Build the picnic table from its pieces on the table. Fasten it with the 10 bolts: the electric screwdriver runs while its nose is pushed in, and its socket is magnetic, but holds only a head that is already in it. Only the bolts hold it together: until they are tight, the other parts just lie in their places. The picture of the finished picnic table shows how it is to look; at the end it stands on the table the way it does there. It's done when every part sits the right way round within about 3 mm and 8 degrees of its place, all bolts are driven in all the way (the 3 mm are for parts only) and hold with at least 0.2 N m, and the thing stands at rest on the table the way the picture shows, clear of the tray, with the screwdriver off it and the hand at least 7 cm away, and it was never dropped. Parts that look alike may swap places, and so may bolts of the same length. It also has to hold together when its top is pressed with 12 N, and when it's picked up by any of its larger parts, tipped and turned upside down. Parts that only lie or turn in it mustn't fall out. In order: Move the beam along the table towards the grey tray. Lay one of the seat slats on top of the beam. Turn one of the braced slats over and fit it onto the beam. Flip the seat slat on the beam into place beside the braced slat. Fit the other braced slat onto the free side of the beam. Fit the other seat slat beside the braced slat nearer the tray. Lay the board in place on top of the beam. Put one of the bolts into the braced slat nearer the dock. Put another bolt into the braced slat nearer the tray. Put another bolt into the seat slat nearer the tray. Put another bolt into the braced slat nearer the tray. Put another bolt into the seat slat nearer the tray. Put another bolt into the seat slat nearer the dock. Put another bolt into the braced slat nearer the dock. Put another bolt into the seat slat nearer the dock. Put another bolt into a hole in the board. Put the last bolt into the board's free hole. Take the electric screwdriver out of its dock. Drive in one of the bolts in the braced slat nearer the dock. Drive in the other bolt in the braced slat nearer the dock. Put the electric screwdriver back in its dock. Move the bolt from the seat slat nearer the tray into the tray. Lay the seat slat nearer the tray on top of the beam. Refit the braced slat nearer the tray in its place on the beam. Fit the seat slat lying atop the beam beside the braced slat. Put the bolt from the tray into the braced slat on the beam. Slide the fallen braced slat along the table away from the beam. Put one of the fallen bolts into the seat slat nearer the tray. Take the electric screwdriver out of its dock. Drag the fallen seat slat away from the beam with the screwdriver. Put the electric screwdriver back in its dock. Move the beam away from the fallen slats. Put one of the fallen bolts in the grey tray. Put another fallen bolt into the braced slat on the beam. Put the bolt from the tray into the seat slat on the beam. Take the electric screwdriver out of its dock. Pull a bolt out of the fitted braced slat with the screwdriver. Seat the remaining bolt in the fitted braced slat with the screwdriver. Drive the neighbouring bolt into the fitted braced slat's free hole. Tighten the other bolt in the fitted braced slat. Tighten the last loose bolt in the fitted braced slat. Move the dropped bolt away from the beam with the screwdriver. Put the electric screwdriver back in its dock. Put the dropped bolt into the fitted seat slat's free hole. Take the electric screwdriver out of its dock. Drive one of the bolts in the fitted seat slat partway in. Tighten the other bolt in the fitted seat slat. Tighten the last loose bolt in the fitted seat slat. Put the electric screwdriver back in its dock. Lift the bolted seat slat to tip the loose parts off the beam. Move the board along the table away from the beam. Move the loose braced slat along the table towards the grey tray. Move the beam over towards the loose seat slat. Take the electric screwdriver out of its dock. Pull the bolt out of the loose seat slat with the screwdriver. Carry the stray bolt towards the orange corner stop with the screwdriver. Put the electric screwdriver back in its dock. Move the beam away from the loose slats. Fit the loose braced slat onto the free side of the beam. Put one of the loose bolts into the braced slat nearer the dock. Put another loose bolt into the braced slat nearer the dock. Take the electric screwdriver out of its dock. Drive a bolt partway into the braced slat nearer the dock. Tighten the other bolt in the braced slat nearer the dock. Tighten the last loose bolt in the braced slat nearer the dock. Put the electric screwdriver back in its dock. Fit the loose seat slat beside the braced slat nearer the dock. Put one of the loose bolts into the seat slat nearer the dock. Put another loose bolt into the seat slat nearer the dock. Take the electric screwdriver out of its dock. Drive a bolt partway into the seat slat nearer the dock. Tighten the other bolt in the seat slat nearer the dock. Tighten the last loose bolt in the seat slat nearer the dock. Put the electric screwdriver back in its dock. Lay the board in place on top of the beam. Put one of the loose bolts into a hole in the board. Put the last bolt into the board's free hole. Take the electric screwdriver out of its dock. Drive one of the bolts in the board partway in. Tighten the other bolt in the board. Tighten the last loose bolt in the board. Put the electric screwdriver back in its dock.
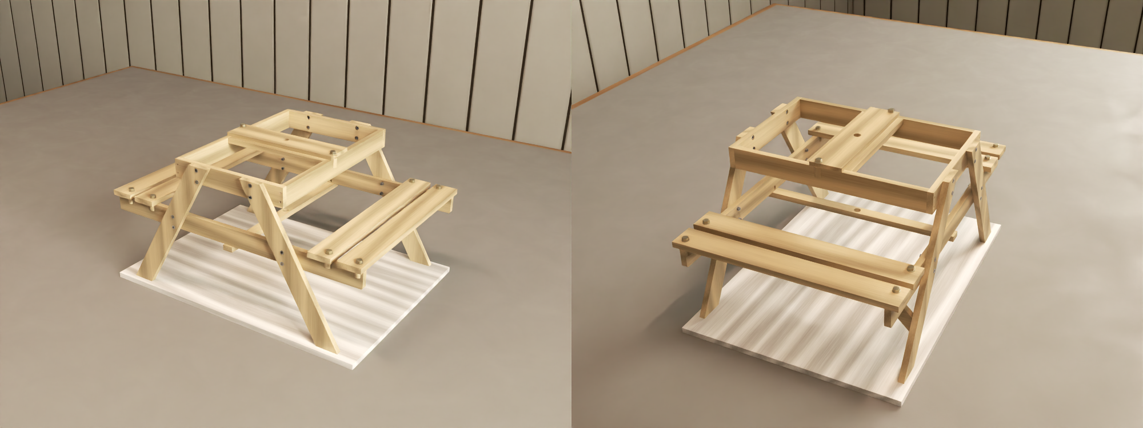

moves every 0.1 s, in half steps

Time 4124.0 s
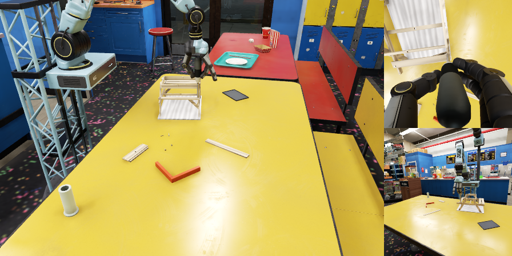C530 R504620605503600501597497477024t500478675i530518678m500526678r470595677e417473594

hold
hold
hold
Re504500534
hold
R499504502500500500500
